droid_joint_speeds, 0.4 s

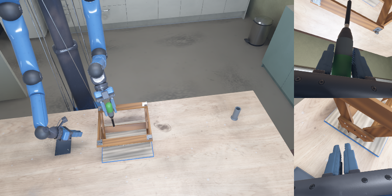R joints 9 28 44 45 -88 46, 554 -131 908, -7 73 -68, 91 34 26, 11. L joints -18 26 94 -10 -83 13, 679 57 1139, 62 -1 -79, 5 100 2, 38. Torso joints 832. Base. Camera 1428 -93 2051, -60 29 -74, 46 89 -3

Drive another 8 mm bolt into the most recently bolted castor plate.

[-0.05, -0.14, 0.25, -0.57, 0.15, -1.00, 1.00, 0.43, 0.25, -0.40, 0.29, 0.19, -0.40, 0.70, 0.000, 0.000, 0.000, 0.000]
